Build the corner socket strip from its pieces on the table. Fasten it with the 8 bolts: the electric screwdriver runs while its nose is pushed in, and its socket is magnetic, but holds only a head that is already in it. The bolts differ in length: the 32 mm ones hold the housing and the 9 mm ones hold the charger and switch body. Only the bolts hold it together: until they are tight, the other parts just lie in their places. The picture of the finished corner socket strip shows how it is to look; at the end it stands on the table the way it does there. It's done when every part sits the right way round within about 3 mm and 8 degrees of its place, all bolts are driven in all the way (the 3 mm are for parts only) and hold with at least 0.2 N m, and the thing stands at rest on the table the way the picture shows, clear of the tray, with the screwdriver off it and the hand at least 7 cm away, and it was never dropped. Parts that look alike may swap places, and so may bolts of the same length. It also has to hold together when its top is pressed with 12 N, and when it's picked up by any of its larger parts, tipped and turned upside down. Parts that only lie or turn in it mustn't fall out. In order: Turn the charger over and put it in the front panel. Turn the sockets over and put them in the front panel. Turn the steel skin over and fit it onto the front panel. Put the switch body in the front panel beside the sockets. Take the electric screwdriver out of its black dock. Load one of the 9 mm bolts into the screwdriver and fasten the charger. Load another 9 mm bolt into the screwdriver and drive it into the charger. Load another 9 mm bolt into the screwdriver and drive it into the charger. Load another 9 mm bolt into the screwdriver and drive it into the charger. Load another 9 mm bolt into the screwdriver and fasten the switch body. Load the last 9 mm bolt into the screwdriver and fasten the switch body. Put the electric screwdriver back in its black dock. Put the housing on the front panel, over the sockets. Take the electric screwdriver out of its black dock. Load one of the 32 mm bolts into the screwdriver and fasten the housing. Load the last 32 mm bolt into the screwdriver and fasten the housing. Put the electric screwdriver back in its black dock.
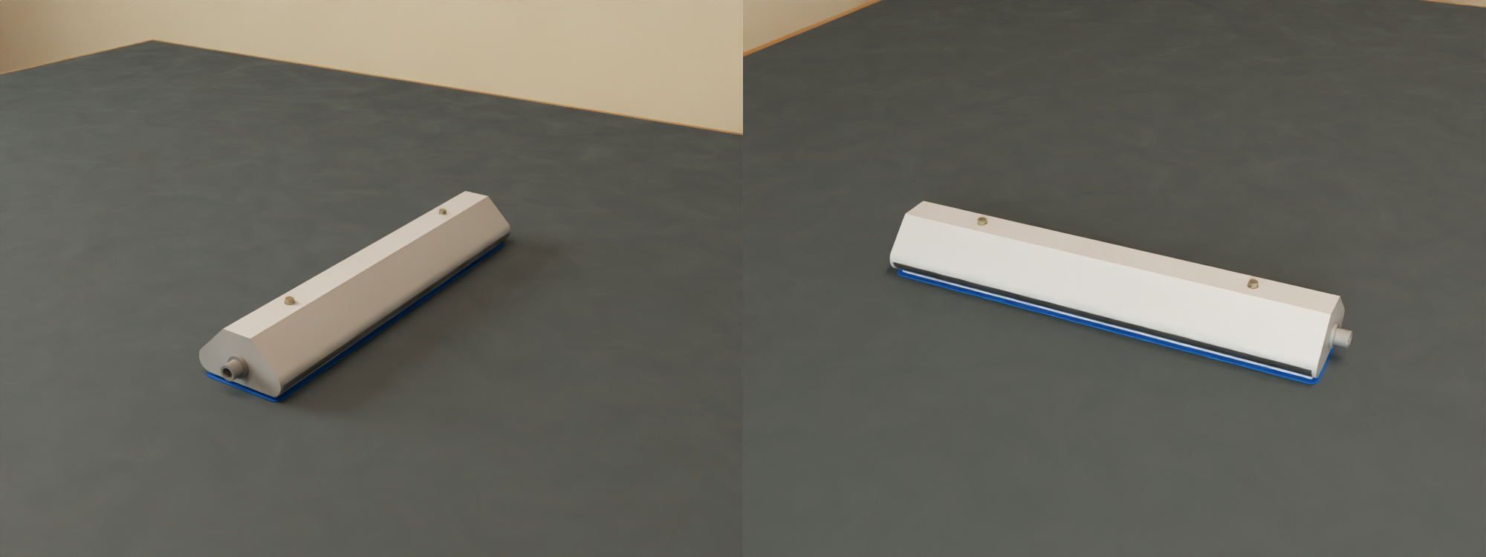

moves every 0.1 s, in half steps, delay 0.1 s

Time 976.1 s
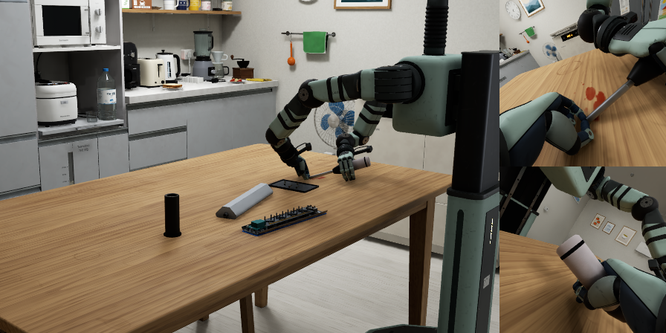C513 R592634797516582444463453420000t513541600i518543603m504530597r491537599e625556834 L554640812545589492482500402000t514466589i516455591m506462554r491464548e550554747

R497496498 Lt500502500i500499500
Li500499500
Lt500503501i500498501
R497496496t510523486 Lt500503501i500498501
R499496497 Lt501504502
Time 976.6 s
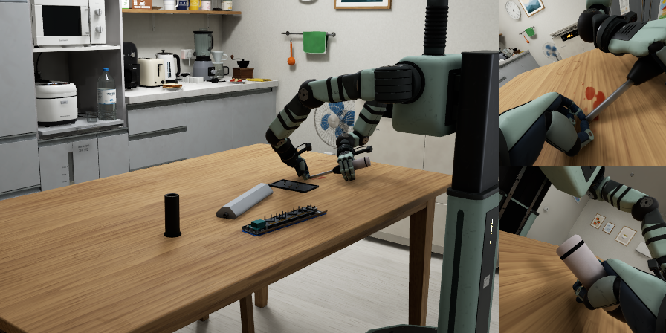C513 R592634796516582444463453420000t513541600i518543603m504530597r491537599e625556834 L554640812545589492482500402000t514466588i516454591m506462554r491464548e550554747

R504496497 Li500498501
R507494495 Lt501504502i500498501
R513494493 Li500498501
R517496494
R520498493 Lt500502501
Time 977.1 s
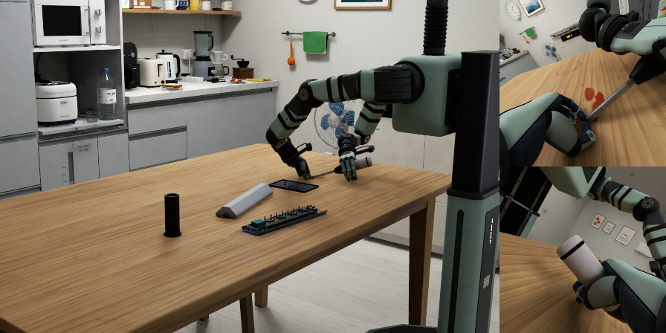C513 R594634796516582444463453420000t513541600i518543603m504530597r491537599e625554834 L555640812545589492481500402000t515469589i516452591m506462554r491464548e550554747

R520496493
R515496494 Li500499501
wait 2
R501498498 Lt499501501
Lt499501502
Li499499501
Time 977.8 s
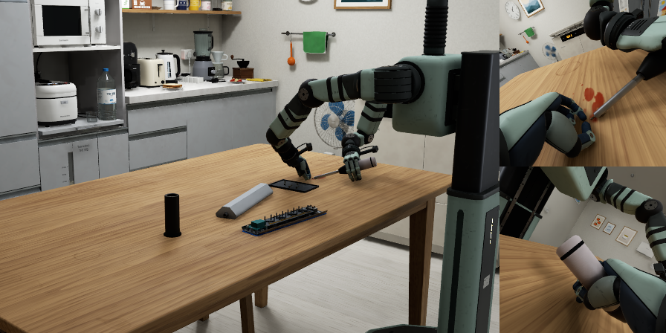C513 R597634795516581444463453420000t513541600i518543603m504530597r491537599e624553834 L555640812545589492481500402000t514469590i516452591m506462554r491464548e551554748

hold
hold
hold
Lt500501501
hold
hold
Lt500500501
Li501500500
Rt509523487
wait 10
Rt510523486
hold
hold
Rt510523487
R501496498
R502480497 L499496497t500500501
R499462493e502464508 L494486499t500500501
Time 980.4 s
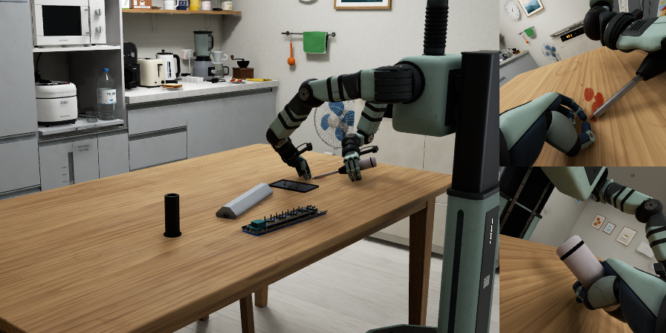C513 R597634795516581444463453420000t513541600i518543603m504530597r491537599e624553834 L555640812545589491481500402000t514469590i516452592m506462554r491464548e550554748

R489444482499508493500 L488470498t500501500
R481436469500516484500t510523486 L484458496502498501500t500500499i499500500m500501503r500501503
R472432459499522477500 L481450489501494503500m500500505r500501504
R466430454498524476500 L479444484501488503500t500501500i499499500m500500505r500501504
R464428454495526476500 L480440478501486503500m500500505r500501504
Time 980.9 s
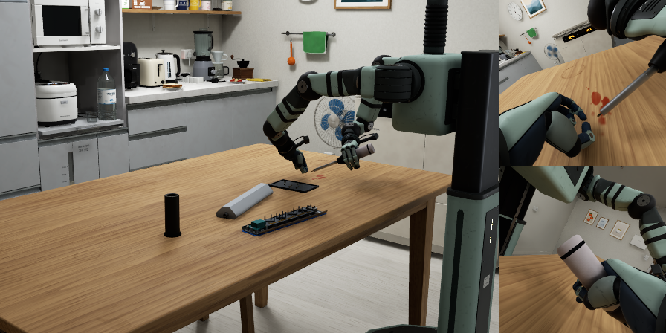C513 R593621790519579442450457425000t513541600i518543603m504530597r491537599e623538833 L551632811545589492483500401000t514469590i516452592m506463556r491465551e549546747

R464428454493526475500 L482438474500486504500m500501503r500501503
R460430457493526475500 L484436471500486504500m500501503
R457430458492526477500 L486438464500486504500r500500501
R455436458489526478500 L483446456501486503500
R450442458487526479500 L482452451501488503500
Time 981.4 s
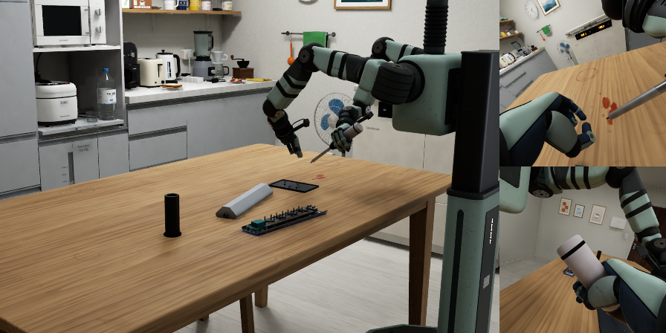C513 R583602778522570432426467442000t513541600i518543603m504530597r491537599e622522830 L546617805542591498496500400000t514470590i515451592m506464562r491466555e550524746

R446446461486526481500 L479460447499488502500e506454481
R445450462485526482500 L476468445498486503500t500501500i500499500
R446454465483528481500 L473478441498486503500
R447458468482528483500 L472486439500486504500
R447464472481526485500 L472494436501486503500
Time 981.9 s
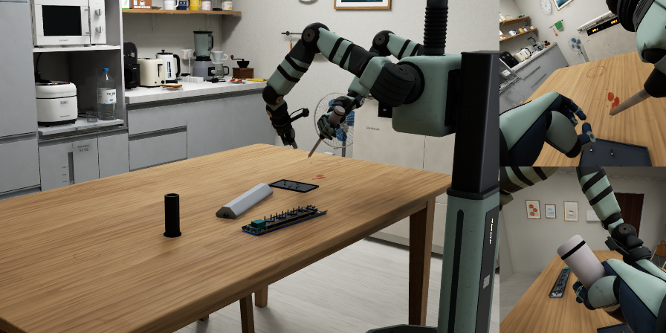C513 R570590768517557420410476463000t513541600i518543603m504530597r491537599e622518828 L541607793539592503508500400001t514470590i515450592m506464562r491466555e551510740

R447468475480526487500 L472498436500486504500
R450470479479526488500 L472500436498486503500
R453472481479528488500 L473502434498486503500
R456474484478528490500 L473502437498488503500
R458478485477526492500 L472502439500488504500
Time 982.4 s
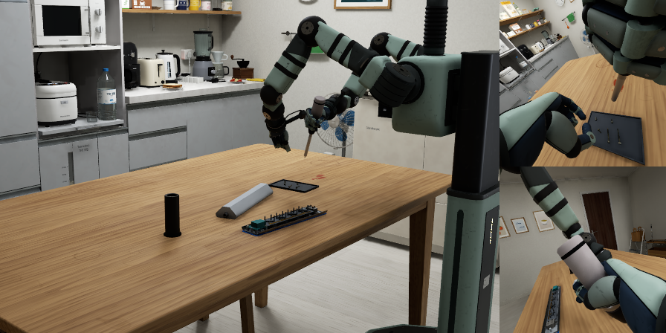C513 R554580760502537407401486493000t513541600i518543603m504530597r491537599e620520827 L532607774535593508522500402002t514471590i515450592m506464562r491466555e548506732

R459482491478526494500m500499499 L472502439500486504500
R461484492477528496500 L473500437498486503500
R466488495477528496500 L475500438498486503500
R472492496476526498500t510522487 L478500442499488502500
R478496499478524499500 L482502451499490502500
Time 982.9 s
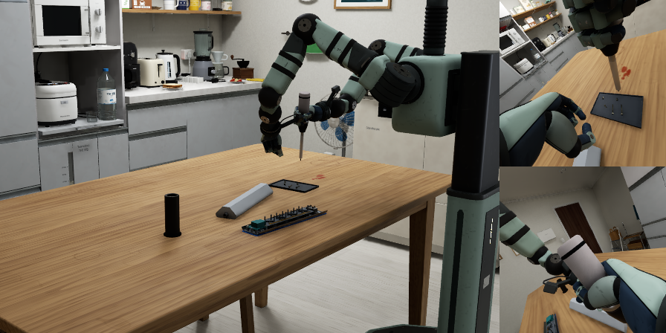C513 R541575757480517403402494519000t513541600i518543603m504530597r491537599e617527826 L524608758531594511534500406002t514471590i515450592m506464562r491466555e543504724

R484502500479522500500 L484502459498490503500
R489512499486516501500 L487500470499492502500
R494524494r500498498 L492498477499494502500
R499518493 L496500486
Rr500498499
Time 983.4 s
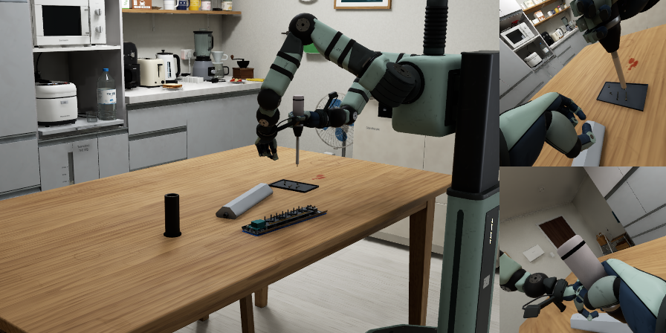C513 R536577757465502406406498535000t513541600i518543603m504530597r491537599e615537826 L519608748529595513542500409002t514471590i515450592m506464562r491466555e541504718

R504498500r500500501
R503498502
hold
Rr501498499
Rr501497498 B500501500
B498506500
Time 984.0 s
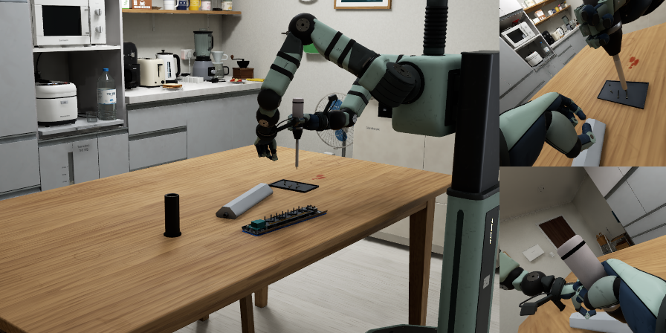C513 R536579757465502406406498535000t513541600i518543603m504530597r490538600e614538826 L519608747528595513542500409002t514471590i515450592m506464562r491466555e540504717

B495514500
Rr500499499 B491523500
B488532500
B485540500
L501498494 B483547500
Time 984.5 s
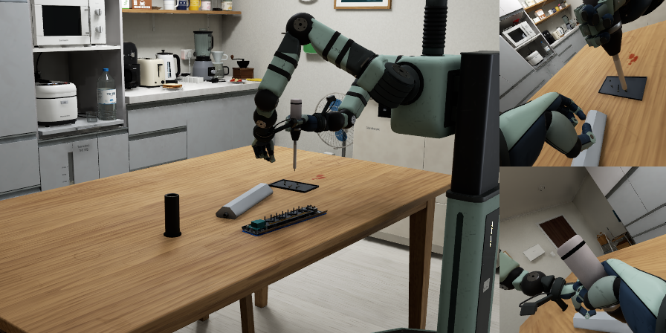C513 R533578748465501406406498535000t513541600i518543603m504530597r491537598e611538817 L516608739528595513542500409002t514471590i515450592m506464562r491466555e537504708

Rr499500500 B481552500
B479557500
B477561500
Rr500500501 B476563501
B476564501
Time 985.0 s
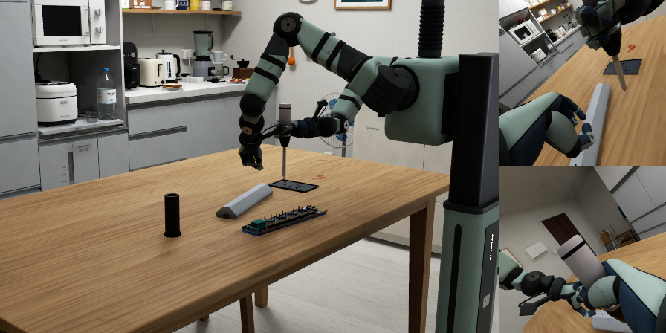C513 R522578720465502406406498535000t513541600i518543603m504530597r490537599e601538788 L506608710528595513542500409002t514471590i515450592m506464562r491466555e527504680

B476564500
Rr501497499 B477562500
B478559500
B480556500
B482551500
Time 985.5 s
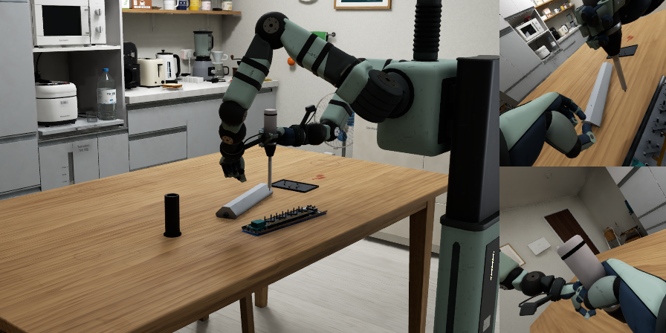C513 R510579685465502406406498535000t513541600i518543603m504530597r490537599e589538755 L494608676528595513542500409002t514471590i515450592m506464562r491466555e515504646

B484544500
B486537500
B489529500
B492520500
Rm500499500 B496511500
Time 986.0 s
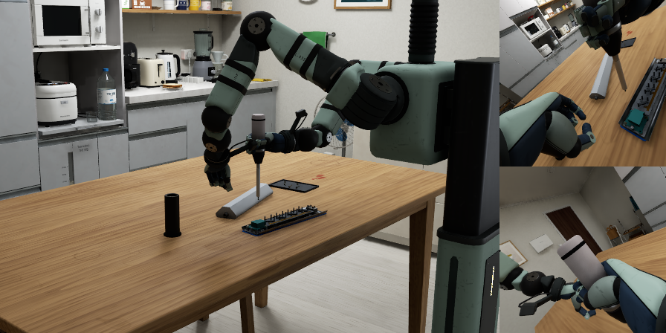C513 R502579663465502406406498535000t513541600i518543603m504530597r490537599e581538733 L486608654528595513542500409002t514471590i515450592m506464562r491466555e507504624

hold
hold
Rm500498499
hold
hold
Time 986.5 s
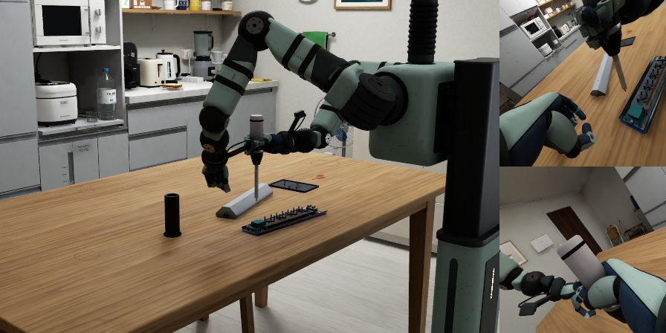C513 R501579661465501406406498535000t513541600i518543603m504530598r490537599e580538730 L485608652528595513542500409002t514471590i515450592m506464562r491466555e506504622

hold
hold
Rr501498499
hold
hold
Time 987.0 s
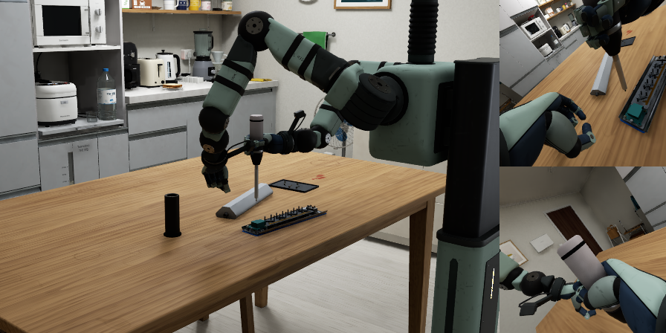C513 R501578660465502406406498535000t513541600i518543603m504530598r490537599e580538730 L485608651528595513542500409002t514471590i515450592m506464562r491466555e506504621

Rr500497498
hold
Rr500498499
Rr500499500
hold
R504500500r500499500 L503500499
R505512498 L503512502
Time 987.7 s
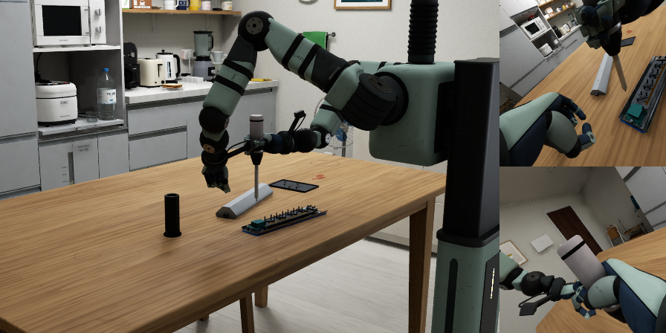C513 R501579661465502406406498535000t513541600i518543603m504530598r490537599e580538730 L485608651528595513542500409002t514471590i515450592m506464562r491466555e506504621

R508524498 L503524502
R508536498 L503536502
R508540498 L503540502
R505536498 L503534502
R505524498 L504524500
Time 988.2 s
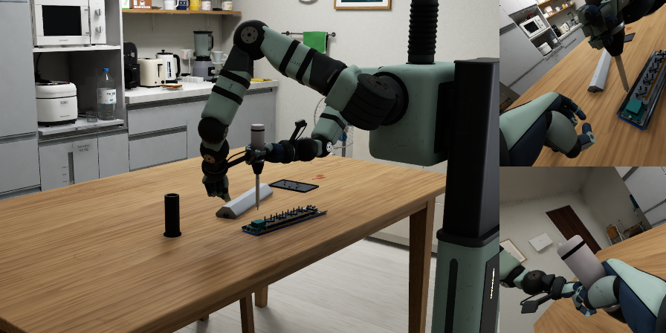C513 R502586660465502406406498535000t513541600i518543603m504530598r490537599e579545729 L485615652529595513542500409002t514471590i515450592m506464562r491466555e503510622

R504510500
hold
hold
hold
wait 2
Rt509522487
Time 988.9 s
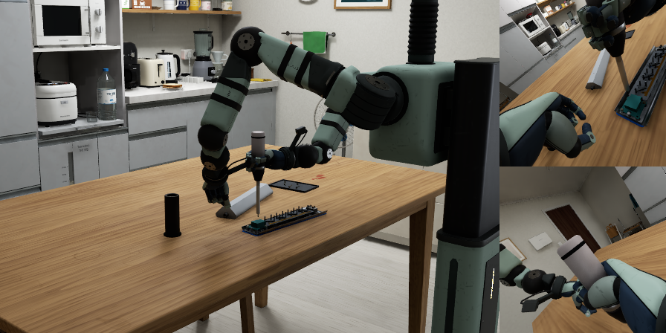C513 R503590660465502406406498535000t513541600i518543603m504530598r490537599e579548728 L485619652528595513542500409002t514471590i515450592m506464562r491466555e502513622

hold
hold
hold
hold
Rr501498499
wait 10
Rm500498498
hold
hold
Rm500498499
hold
hold
hold
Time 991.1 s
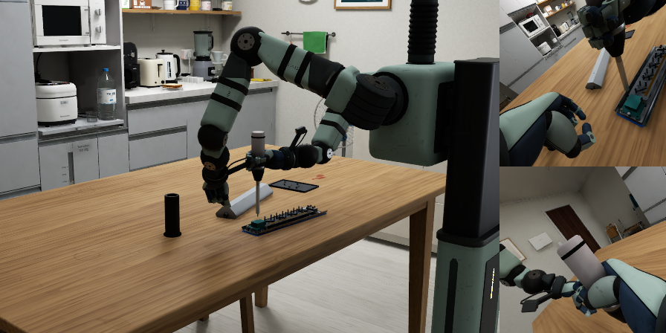C513 R503590660465502406406498535000t512541600i518543603m504530598r491537599e579548728 L485619652528595513542500409002t514471590i515450592m506464562r491466555e502513622

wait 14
Rt510522487
hold
hold
hold
hold
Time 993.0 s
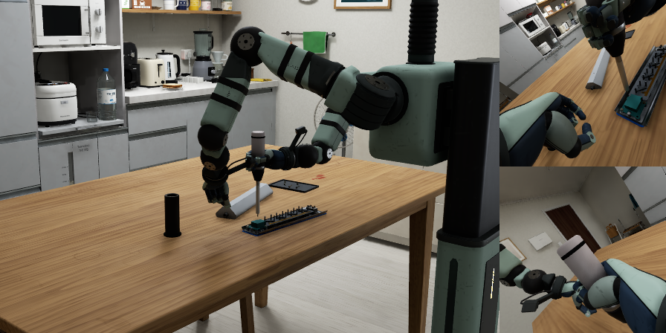C513 R503590660465502406406498535000t513541600i518543603m504530598r491537599e579548728 L485619652528595513542500409002t514471590i515450592m506464562r491466555e502513622

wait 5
R503498499
R501498498
R502500497
R502504497
R501508498
R503510499
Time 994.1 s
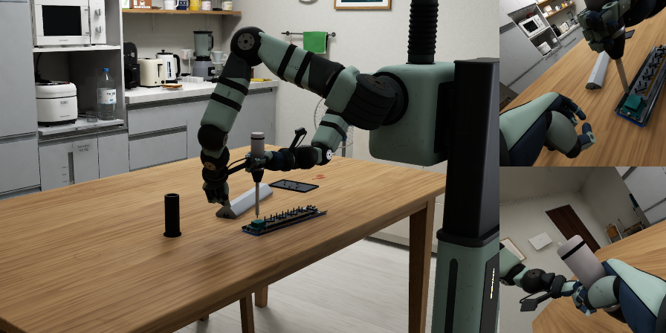C513 R502590660465502406406498535000t513541600i518543603m504530598r491537599e578549728 L485619652528595513542500409002t514471590i515450592m506464562r491466555e502513622

R503510499
R503510499
R504510500
R505508498
R503506499
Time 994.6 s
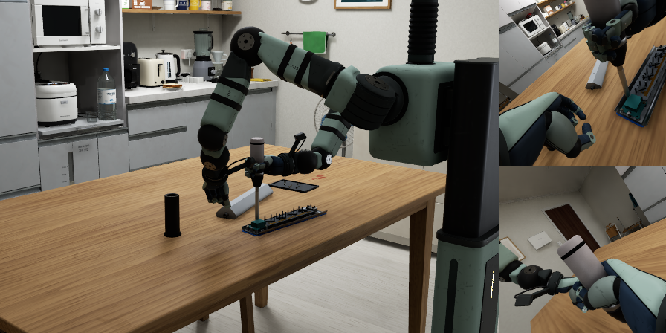C513 R502594660465502406406498535000t513541600i518543603m504530598r491537599e578552727 L485619652528595513542500409002t514471590i515450592m506464562r491466555e502513622

R503502499
hold
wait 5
R502498501
R502500501
R504500500
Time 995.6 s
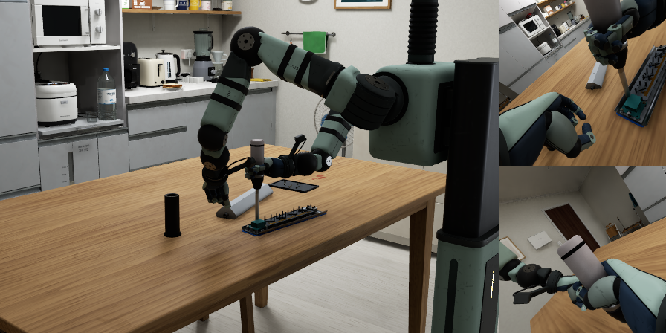C513 R502595659465502406406498535000t513541600i518543603m504530598r491537599e578553727 L485619652528595513542500409002t514471590i515450592m506464562r491466555e502513622

R504500500
R503500499
R503500499
hold
R504500500
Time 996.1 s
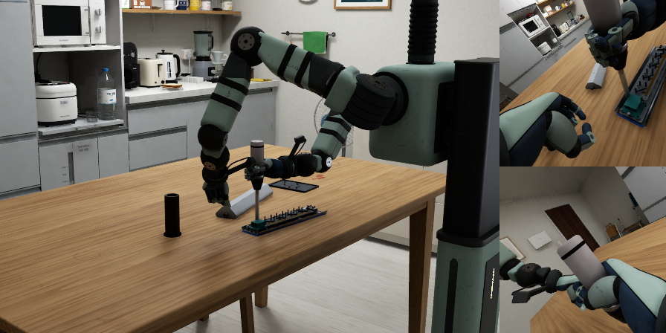C513 R502596659465502406406498535000t513541600i518543603m504530598r491537599e578553726 L485619652528595513542500409002t514471590i515450592m506464562r491466555e502513622

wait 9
Rr500499499
hold
hold
hold
hold
Rr499500500
hold
hold
R502502501r501500501
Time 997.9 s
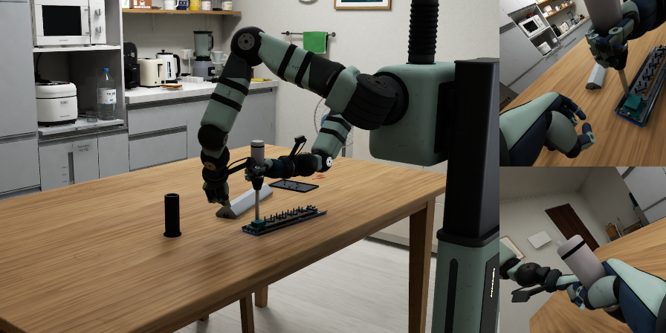C513 R502596659465502406406498535000t513541600i518543603m504530598r490537599e578553726 L485619652528595513542500409002t514471590i515450592m506464562r491466555e502513622

R502504501r501500501
R503504499r501499500
Rr500497498
R503504499
hold
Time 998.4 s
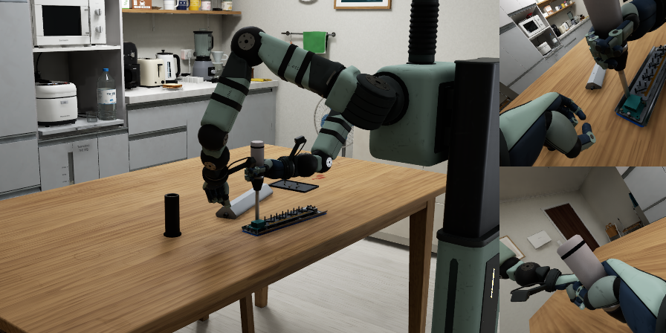C513 R502596659465502406406498535000t513541600i518543603m504530598r490538600e578553726 L485619652528595513542500409002t514471590i515450592m506464562r491466555e502513622

R503504502r500499500
R503504502r500500501
R503506502
Rr501498500
Rr501497499
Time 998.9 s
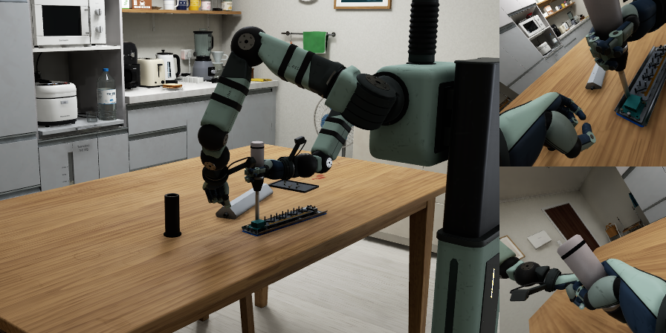C513 R502597659465503406406498535000t513541600i518543603m504530598r489538600e578554726 L485619652528595513542500409002t514471590i515450592m506464562r491466555e502513622

hold
R503506499r501496498
hold
hold
hold
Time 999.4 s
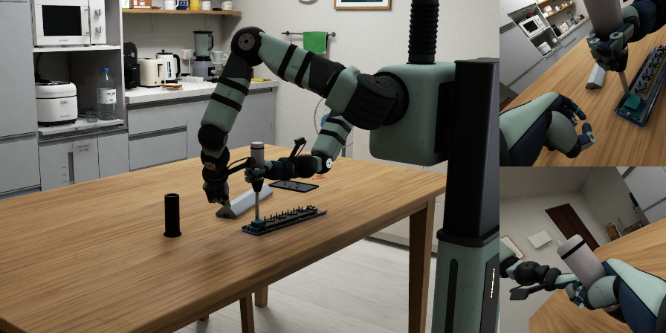C513 R502597659465503406406498535000t513541600i518543603m504530597r490537600e578554726 L485619652528595513542500409002t514471590i515450592m506464562r491466555e502513622

hold
R503506502
hold
hold
Rt509522487
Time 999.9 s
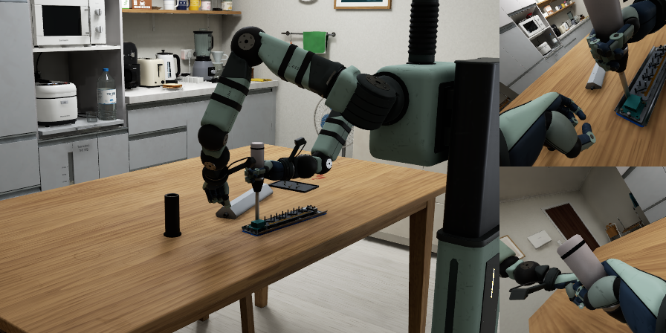C513 R502597659465503406406498535000t513541600i518543603m504530597r490536599e578554726 L485619652528595513542500409002t514471590i515450592m506464562r491466555e502513622

hold
R502506501
hold
R504506500
hold
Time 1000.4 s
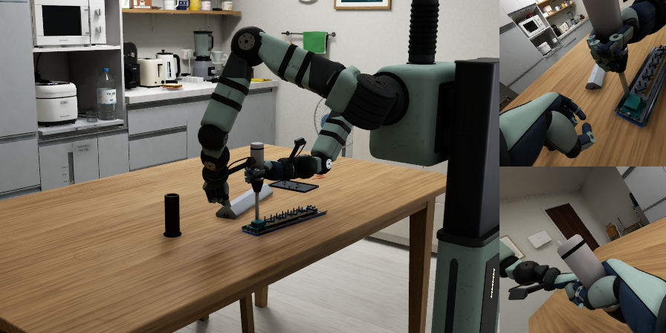C513 R502597659465503406406498535000t513541600i518543603m504530597r490536599e578555726 L485619652528595513542500409002t514471590i515450592m506464562r491466555e502513622

hold
hold
hold
R503506502
hold
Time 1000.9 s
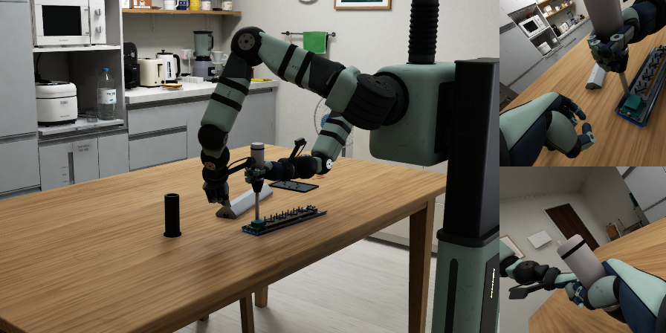C513 R502598659465503406406498535000t513541600i518543603m504530597r490536599e578555726 L485619652528595513542500409002t514471590i515450592m506464562r491466555e502513622

hold
hold
R503506499
hold
hold
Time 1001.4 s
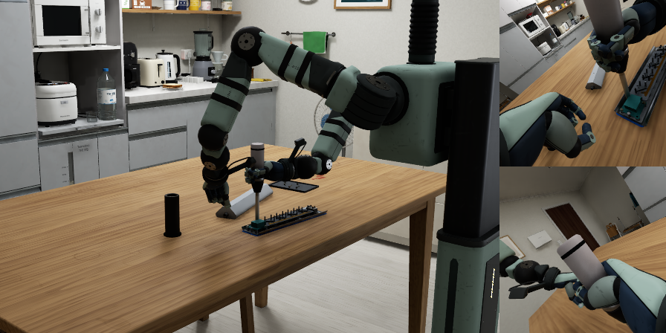C513 R502598659466502406406498534000t513541600i518543603m504530597r490536599e578555726 L485619652528595513542500409002t514471590i515450592m506464562r491466555e502513622

hold
hold
L502500501
hold
R503506502e491502488
R503504502
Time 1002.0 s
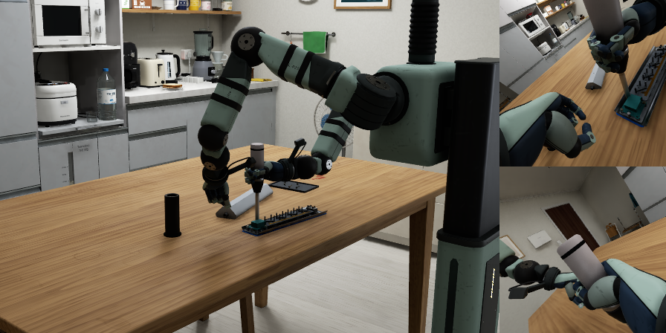C513 R502598659465503406406498535000t513541600i518543603m504530597r490536599e578555726 L485619652528595513542500409002t514471590i515450592m506464562r491466555e502513622

R504498500
R504494500
R504492500
R504492500
R503490499
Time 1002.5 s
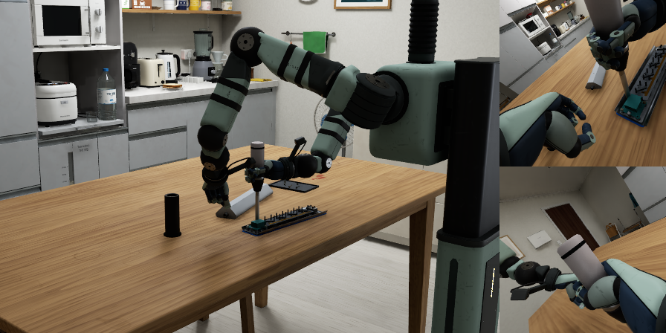C513 R502597659465503406406498535000t513541600i518543603m504530597r490536599e577553725 L485619652528595513542500409002t514471590i515450592m506464562r491466555e501513622

R503486499
R503484499
R504488500
hold
hold
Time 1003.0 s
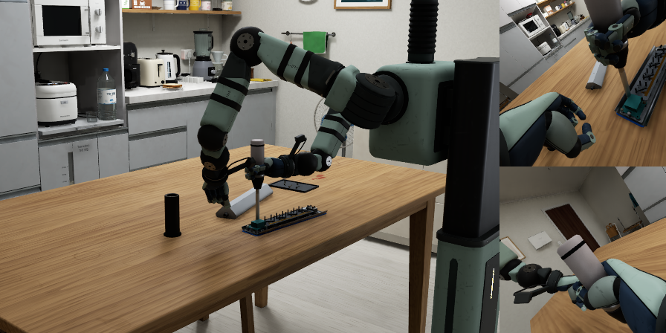C513 R502595659465502406406498535000t512541600i518542603m504530597r490536599e577551725 L485619652528595513542500409002t514471590i515450592m506464562r491466555e502513622

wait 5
L503498499
Rr501497498
hold
hold
hold
Rr500498499
hold
Rr500499499
hold
hold
Rr500499500
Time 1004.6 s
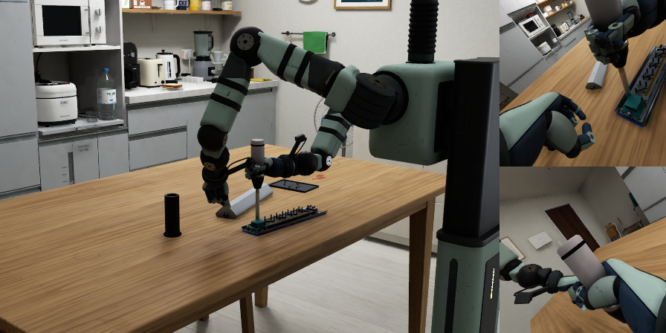C513 R502595659465502406406498535000t512541600i518542603m504530597r490537599e577551725 L485619652528595513542500409002t514471590i515450592m506464562r491466555e502513622

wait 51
R503484499
R503464499
R503450502
R504450500
R503462499r500499500
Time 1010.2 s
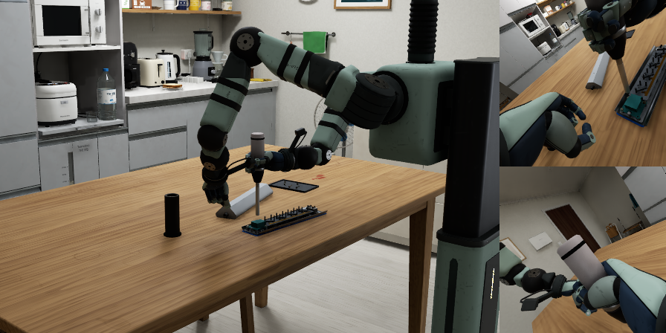C513 R502589659465502406406498535000t512541600i518542603m504530597r490537599e577546726 L485619652528595513542500409002t514471590i515450592m506464562r491466555e501513622

hold
R502492501
hold
hold
Rr501498499
